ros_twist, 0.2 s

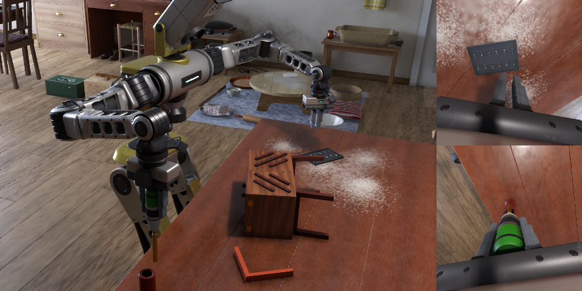R 368 -553 268, 0 0 -100, 100 0 0, 37. L 401 434 146, 0 0 -100, -77 -63 0, 12. Base. Camera 987 -1351 885, -45 79 -41, 86 50 2

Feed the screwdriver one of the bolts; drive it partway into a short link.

right_twist: {linear: {x: 0.022, y: 0.208, z: 0.000}, angular: {x: 0.00, y: 0.00, z: 0.00}}
right_gripper: {position: 0.000}
left_twist: {linear: {x: 0.006, y: 0.122, z: -0.159}, angular: {x: -0.01, y: 0.03, z: 0.96}}
left_gripper: {position: 0.012}
cmd_vel: {linear: {x: 0.000, y: 0.000}, angular: {z: 0.00}}
